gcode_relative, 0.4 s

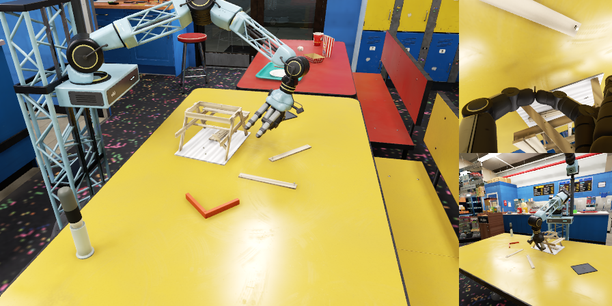R 797 28 85, -35 -4 -94, -52 -83 23, 0, tips 0 -13 158, 30 117 164, 0 10 160, -30 117 164. Base. Camera 825 -1326 729, -12 86 -49, 99 14 -1

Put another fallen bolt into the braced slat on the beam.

G91 G1 X-21.1 Y17.2 Z34.0 A-1.5 B17.0 C22.4 S0.0
M100 (index) 0.0 -5.4 3.4
M100 (ring) 0.0 -5.4 3.4
